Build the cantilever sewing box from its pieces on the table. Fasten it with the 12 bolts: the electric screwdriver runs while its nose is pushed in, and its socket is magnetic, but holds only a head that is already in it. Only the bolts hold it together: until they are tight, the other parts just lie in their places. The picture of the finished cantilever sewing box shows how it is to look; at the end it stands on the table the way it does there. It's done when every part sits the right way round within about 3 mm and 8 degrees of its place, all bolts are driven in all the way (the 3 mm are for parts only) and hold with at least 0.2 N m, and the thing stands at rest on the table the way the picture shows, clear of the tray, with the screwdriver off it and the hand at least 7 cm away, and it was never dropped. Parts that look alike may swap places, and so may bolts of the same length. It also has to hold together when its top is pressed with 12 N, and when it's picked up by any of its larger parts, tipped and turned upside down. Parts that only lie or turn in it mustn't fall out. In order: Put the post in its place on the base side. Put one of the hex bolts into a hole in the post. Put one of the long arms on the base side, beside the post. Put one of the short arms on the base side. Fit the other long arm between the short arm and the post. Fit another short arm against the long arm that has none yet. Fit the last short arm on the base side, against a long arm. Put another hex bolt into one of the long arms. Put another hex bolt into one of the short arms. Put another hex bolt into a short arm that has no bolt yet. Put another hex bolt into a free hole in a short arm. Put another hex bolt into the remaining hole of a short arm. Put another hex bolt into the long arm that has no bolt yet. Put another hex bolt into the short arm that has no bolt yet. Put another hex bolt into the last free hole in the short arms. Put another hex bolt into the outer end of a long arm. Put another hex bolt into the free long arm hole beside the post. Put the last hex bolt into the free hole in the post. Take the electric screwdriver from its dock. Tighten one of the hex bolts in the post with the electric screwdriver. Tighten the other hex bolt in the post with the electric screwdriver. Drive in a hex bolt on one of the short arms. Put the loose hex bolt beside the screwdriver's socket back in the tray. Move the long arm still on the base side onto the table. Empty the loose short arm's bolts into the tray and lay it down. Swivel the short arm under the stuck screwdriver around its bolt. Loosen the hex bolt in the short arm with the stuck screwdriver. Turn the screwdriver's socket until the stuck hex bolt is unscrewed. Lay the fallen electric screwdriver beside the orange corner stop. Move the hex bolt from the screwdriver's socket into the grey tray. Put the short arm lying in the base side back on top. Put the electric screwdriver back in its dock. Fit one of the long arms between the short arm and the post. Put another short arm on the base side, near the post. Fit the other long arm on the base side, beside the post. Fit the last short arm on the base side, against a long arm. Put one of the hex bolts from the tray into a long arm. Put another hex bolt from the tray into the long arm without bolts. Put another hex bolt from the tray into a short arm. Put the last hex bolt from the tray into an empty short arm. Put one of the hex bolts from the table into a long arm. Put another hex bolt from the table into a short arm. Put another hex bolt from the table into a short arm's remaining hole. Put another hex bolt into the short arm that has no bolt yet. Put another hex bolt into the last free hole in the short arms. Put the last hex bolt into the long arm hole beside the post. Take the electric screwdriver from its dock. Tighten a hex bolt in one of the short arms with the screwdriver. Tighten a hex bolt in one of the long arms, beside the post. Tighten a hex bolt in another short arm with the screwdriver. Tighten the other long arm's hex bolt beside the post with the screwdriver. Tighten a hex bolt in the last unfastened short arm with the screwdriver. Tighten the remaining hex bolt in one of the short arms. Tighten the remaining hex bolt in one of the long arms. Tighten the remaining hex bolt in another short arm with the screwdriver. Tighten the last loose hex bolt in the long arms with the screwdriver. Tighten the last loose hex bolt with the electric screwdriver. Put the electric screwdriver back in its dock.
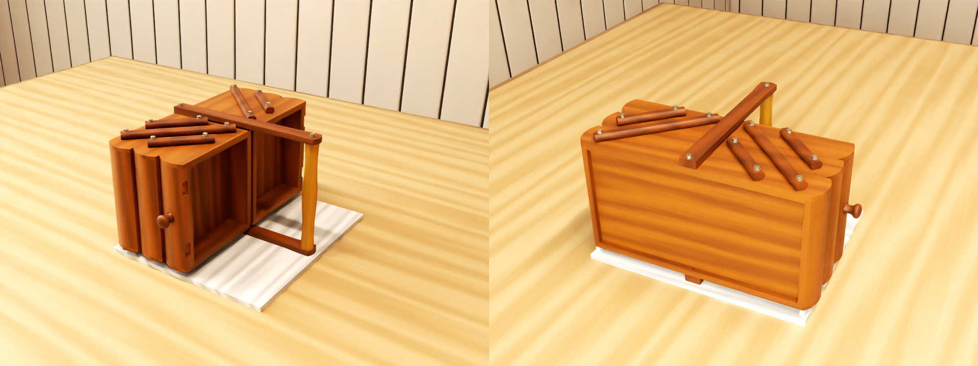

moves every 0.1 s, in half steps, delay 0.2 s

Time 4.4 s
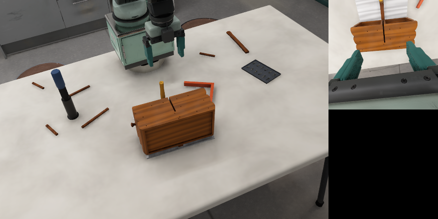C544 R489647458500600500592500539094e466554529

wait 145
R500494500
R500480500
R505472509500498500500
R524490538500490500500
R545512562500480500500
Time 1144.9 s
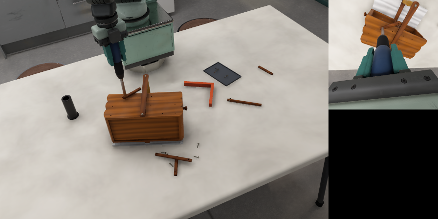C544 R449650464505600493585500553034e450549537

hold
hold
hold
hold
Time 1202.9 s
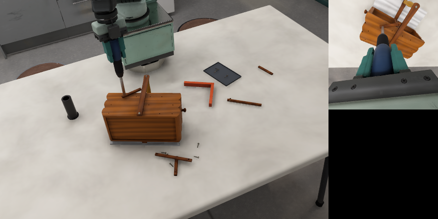C544 R449650468505599488584503553034e450547543

hold
hold
hold
hold
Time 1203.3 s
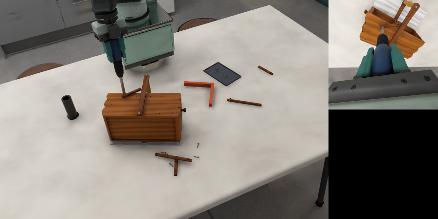C544 R449650468505599487584503553034e450547543

hold
hold
hold
hold
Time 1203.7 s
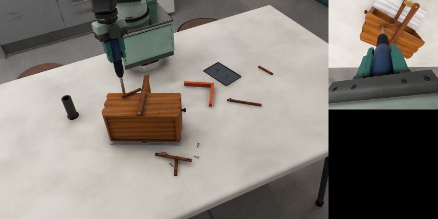C544 R449650468504599488584503554034e450547543

hold
hold
hold
hold
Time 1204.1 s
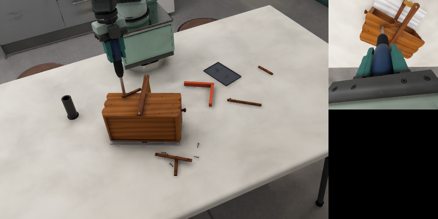C544 R449650468505599488584503554034e450547543

hold
hold
hold
hold
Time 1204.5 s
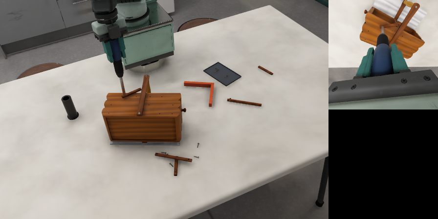C544 R449650468505599487584503553034e450547543

hold
hold
hold
hold
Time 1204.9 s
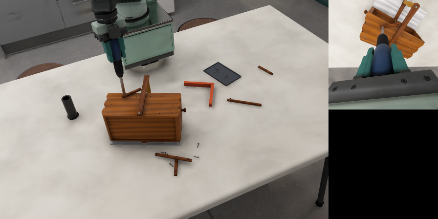C544 R449650468505599488584503553034e450547543

hold
hold
hold
hold
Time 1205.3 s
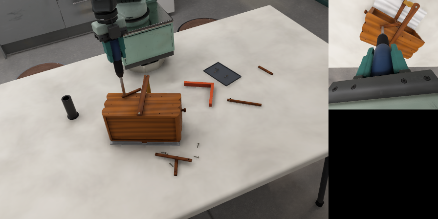C544 R449650468505599488584503553034e450547543

hold
hold
hold
R499494499
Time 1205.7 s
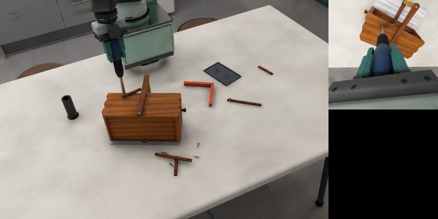C544 R449650468505599488584503553034e450547543

hold
hold
R501494499
hold
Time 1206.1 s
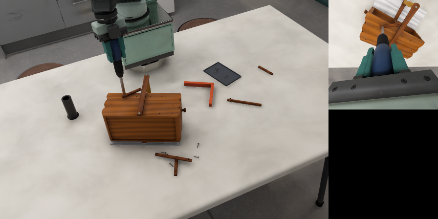C544 R449650468505599488584503554034e450547543

hold
hold
hold
R500498500
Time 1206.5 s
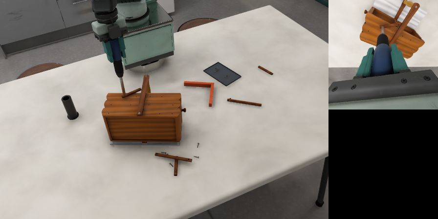C544 R449650468504599487584503554034e450547543

R500496500
hold
hold
hold
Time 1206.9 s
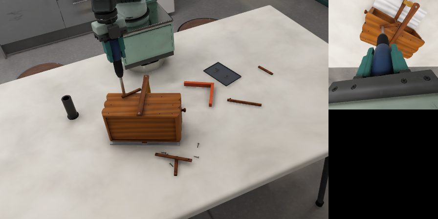C544 R449650468505599487584503553034e450547543

hold
hold
R500494500
hold
